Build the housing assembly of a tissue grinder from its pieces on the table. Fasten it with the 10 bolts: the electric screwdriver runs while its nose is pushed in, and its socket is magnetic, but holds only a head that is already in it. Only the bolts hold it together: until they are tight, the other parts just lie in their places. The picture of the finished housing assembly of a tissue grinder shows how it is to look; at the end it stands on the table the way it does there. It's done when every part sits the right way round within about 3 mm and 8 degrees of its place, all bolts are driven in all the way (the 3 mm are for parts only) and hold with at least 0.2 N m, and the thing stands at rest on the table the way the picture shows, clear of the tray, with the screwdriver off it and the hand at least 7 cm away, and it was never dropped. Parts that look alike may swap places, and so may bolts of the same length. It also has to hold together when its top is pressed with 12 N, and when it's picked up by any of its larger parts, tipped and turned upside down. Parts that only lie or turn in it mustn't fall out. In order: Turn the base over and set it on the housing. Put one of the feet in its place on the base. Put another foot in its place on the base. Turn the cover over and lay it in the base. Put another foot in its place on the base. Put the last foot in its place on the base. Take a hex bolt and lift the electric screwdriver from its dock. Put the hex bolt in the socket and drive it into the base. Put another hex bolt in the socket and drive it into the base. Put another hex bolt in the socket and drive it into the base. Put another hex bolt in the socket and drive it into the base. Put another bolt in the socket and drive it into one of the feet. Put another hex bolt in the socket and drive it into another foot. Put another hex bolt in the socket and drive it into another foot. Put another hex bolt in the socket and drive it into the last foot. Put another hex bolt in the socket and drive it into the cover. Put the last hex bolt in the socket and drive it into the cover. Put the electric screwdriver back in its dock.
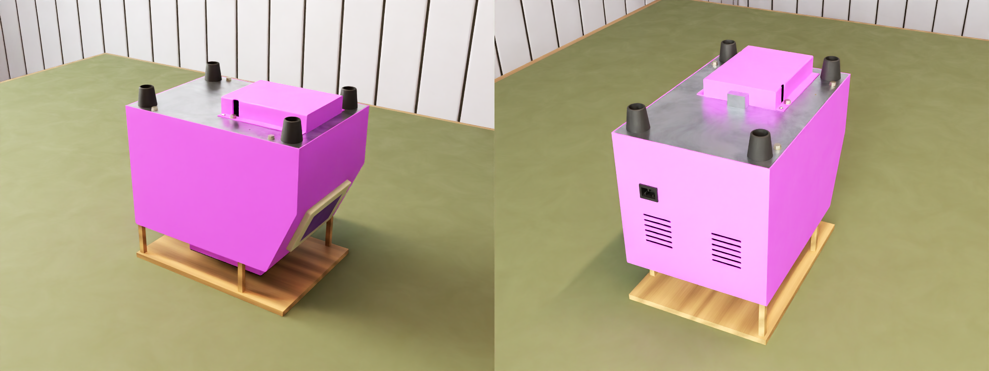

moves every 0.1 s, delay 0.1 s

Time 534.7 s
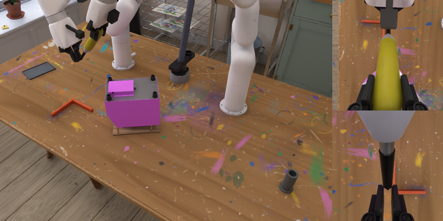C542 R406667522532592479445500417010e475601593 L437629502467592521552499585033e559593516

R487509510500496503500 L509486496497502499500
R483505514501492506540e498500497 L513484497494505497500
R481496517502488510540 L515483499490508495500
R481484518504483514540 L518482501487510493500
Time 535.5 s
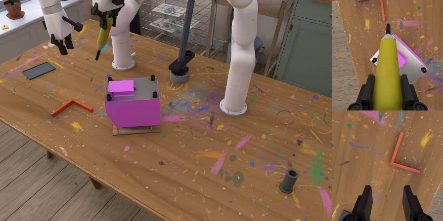C542 R393659534510599493480496402050e478602595 L450618501488599498571510570033e555594518

R497481508505490508500 L520507507484515485500
R499488505503494504500 L518513508486514485500
L514514507489512487500
R500497500 L511514506491509490500
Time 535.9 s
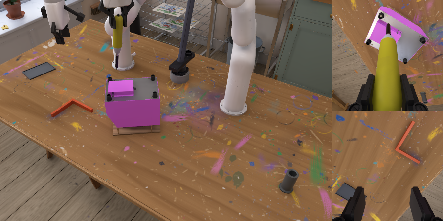C542 R392653537501600499493499400060e480603595 L457621503504598479584508554033e553594520

L507511503494505493500
L505507502497503496500
hold
hold
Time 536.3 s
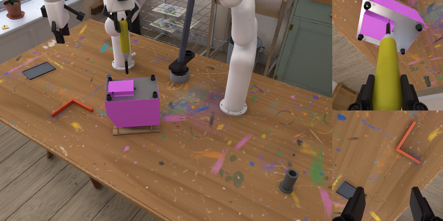C542 R392652537501600499494499400060e480603595 L460625505512595470589503545033e553594522

hold
hold
hold
hold
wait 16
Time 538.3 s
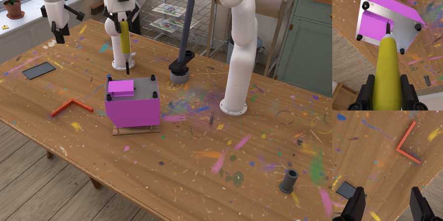C542 R392652537501600499494500400060e479603595 L461626505512595470589503545033e554594522

hold
hold
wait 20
L500500500
L500503499
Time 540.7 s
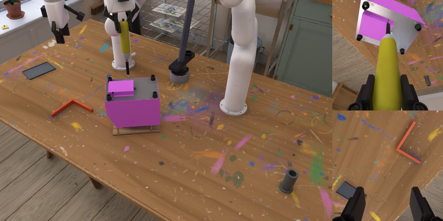C542 R392652537501600499494500400060e479603595 L461626505512595470589503545033e554594522

L500507499
L501510499
L502511499
L501511499
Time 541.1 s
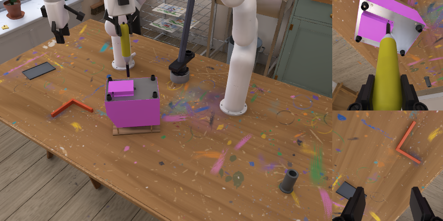C542 R392652537501600499494499400060e479603595 L461629504512595470589503545033e555594522

L501509500
L500506501
L500504501
L500506501
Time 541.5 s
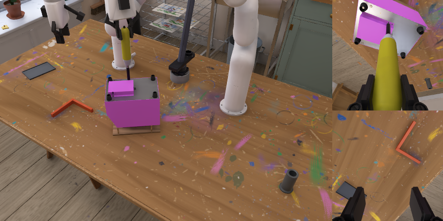C542 R392652537501600499494499400060e479603595 L461632504512595470589503545033e557593521

hold
L500506500
hold
hold
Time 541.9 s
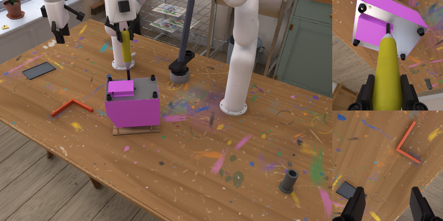C542 R392652537501600499494500400060e479603595 L461635504512595470589503545033e557593521

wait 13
L500500500
L500501500
L500503500
L500504500
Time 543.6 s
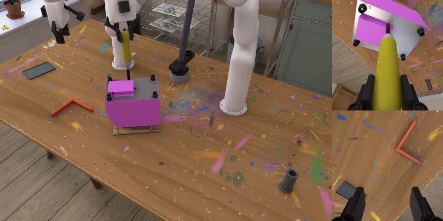C542 R392652537501600499494500400060e479603595 L461635504512595470589503545033e557593521

L500507500
L500509500
L499508500
L499508501
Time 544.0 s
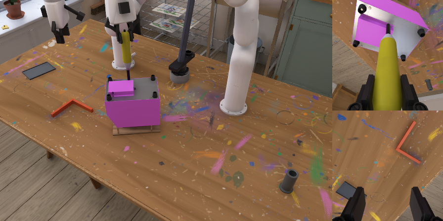C542 R392652537501600499494499400060e479603595 L461636504512595470589503545033e558593521

L500508501
hold
L500508500
hold
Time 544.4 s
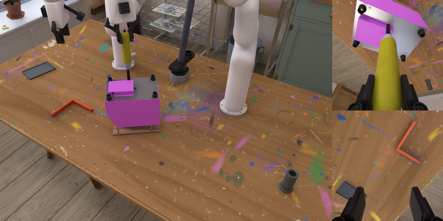C542 R392652537501600499494499400060e479603595 L461636504512594469589503545033e558593521

L500509500
hold
hold
L500509500
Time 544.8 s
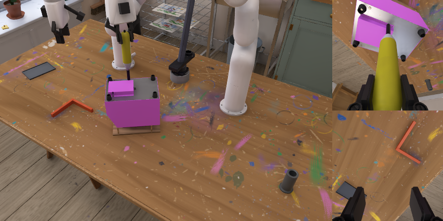C542 R392652537501600499494499400060e479603595 L461636504512594470589503545033e558593521

hold
L500509500
hold
L500510500
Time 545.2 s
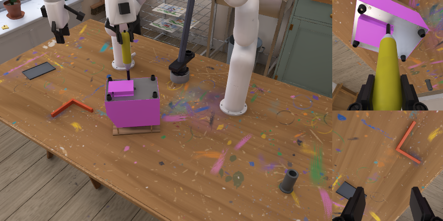C542 R392652537501600499494499400060e479603595 L461637504512594470589503545033e558593521

hold
hold
hold
hold
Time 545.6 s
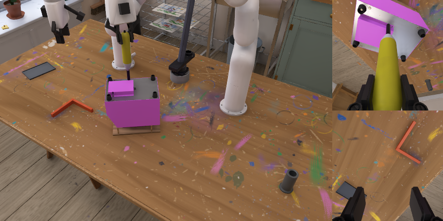C542 R392652537501600499494499400060e479603595 L461637504512594470589503545033e558593521

L500510500
hold
hold
L499510501
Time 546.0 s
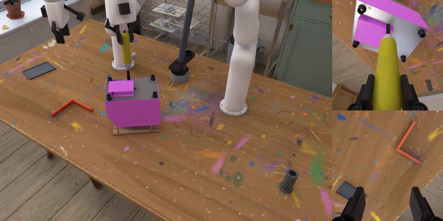C542 R392652537501600499494499400060e479603595 L461637504512594470589503545033e558593521

hold
L500510500
hold
L500511500
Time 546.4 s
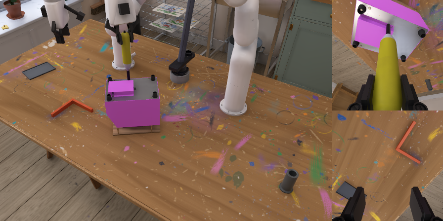C542 R392652537501600499494499400060e479603595 L461637504512594469589503545033e558593521

hold
hold
L501511500
hold
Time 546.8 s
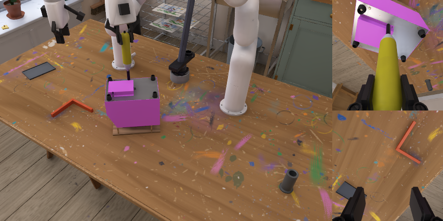C542 R392652537501600499494499400060e479603595 L461637504512594469589503545033e558593521

hold
hold
L500511500
hold
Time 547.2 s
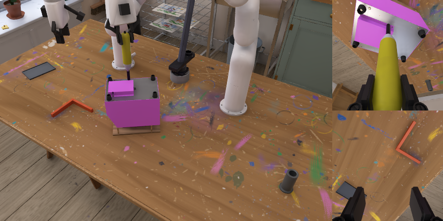C542 R392652537501600499494499400060e479603595 L461637504512594469589503545033e558593521

hold
hold
hold
hold
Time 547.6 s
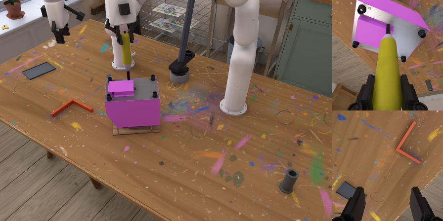C542 R392652537501600499494499400060e479603595 L461637504512594469589503545033e558593521

hold
hold
hold
hold
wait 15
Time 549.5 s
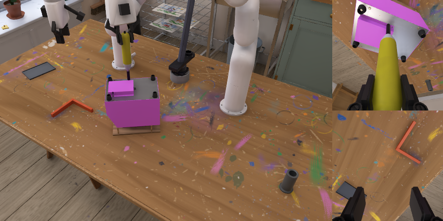C542 R392652537501600499494499400060e479603595 L461637504512594469589503545033e558593521

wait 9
L500510500
L500508500
L500505500
L500500500
L501494500
L501487500
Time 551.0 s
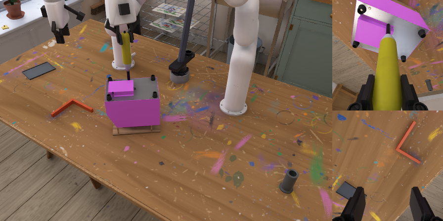C542 R392652537501600499494500400060e479603595 L461637504512594470589503545033e558593521

L501479499
L505473495
L511476491
L520477486
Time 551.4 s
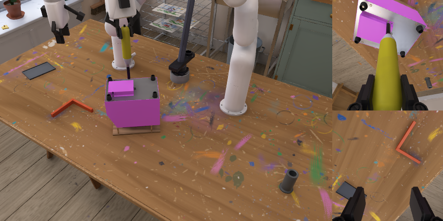C542 R392652537501600499494500400060e479603595 L462630504512595470589503545033e557593521

L528478481
L536481475
L541485473
L544489472e540497484
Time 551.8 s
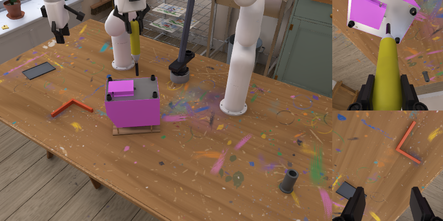C542 R392652537501600499494500400060e479603595 L473622496512595470589503545033e566591518

L546493470
L546498470500499500500
L546501472500497500500
L546502472501495500500
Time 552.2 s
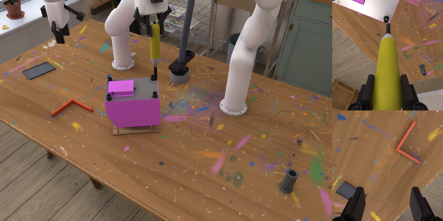C542 R392652537501600499494500400060e479603595 L492619484512595470589503545033e583591511

L547503470502492501500
L546505469502489502500e536511491
L544506470502485503500
L544508470502482503500
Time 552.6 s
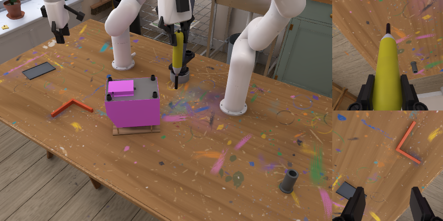C542 R392652537501600499494500400060e479603595 L511621472513595473584504555033e600594507

L545510470502480503500
L545511471503479503500e525511503
L544511472503479502500
L546511470502478502500
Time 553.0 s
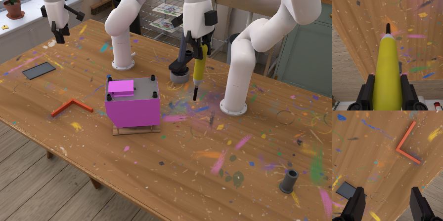C542 R392652537501600499494499400060e479603595 L529625460515597480565505575033e611599508

L545513470502478501500
L545513471502478501500e513507507
L545513472502477501500
L546512471502477501500
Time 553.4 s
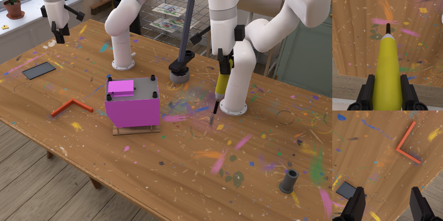C542 R392652537501600499494499400060e479603595 L548631447518598489539503592033e618602511

L546513470502477500500
L543514471501477499500e498499504
L541515472501477499500
L541517472501477498500
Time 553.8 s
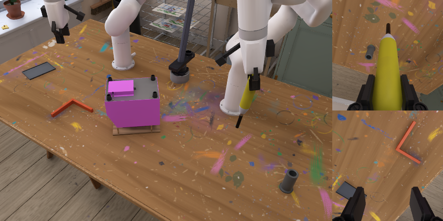C542 R392652537501600499494499400060e479603595 L567637435520598498506501600033e619603514

L540518471501477498500
L541518468501476497500e484491491
L541518467501477497500
L541517468500478496500
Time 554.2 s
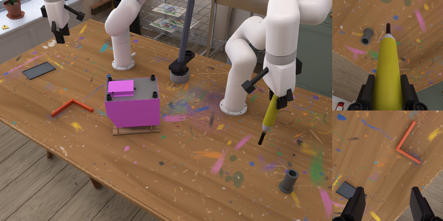C542 R392652537501600499494499400060e480603595 L587646421522597509468499595033e612599511

L539517470500480496500e478493482
L533515475500484497500
L527513480500489497500
L518509486499494498500
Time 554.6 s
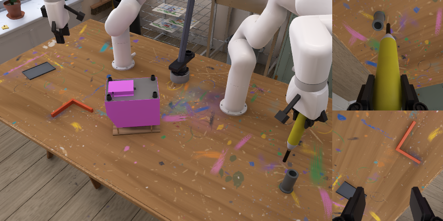C542 R392652537501600499494499400060e480603595 L601652411523596516445500584033e605597505

L510506492499497499500
L504502496
hold
hold
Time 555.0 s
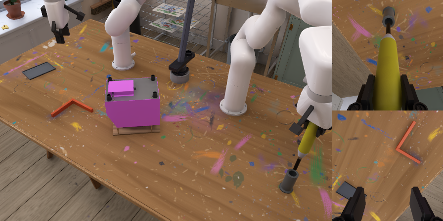C542 R392652537501600499494499400060e479603595 L607655407524596516440501580033e605597502

hold
hold
hold
L500499500
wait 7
L500501500
L501504501
L501511501
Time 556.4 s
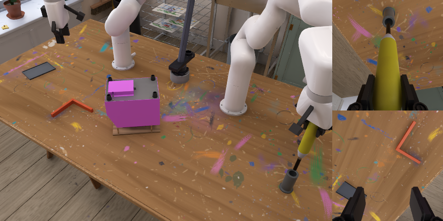C542 R392652537501600499494500400060e479603595 L607656407524596516440502580033e605597502

L501517501
L500523501
L501526501
L501529500
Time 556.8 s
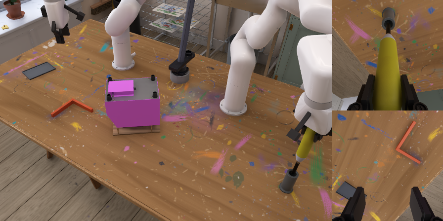C542 R392652537501600499494499400060e479603595 L607663408524596516440502580033e606598502

L499529499
L499525499
L499519500
L500513500
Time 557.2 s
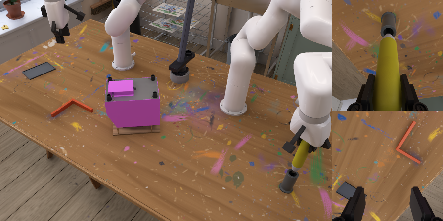C542 R392652537501600499494499400060e479603595 L607676408524596516440502580033e609599501

L499510501
L498507500
L499505500
L499503499
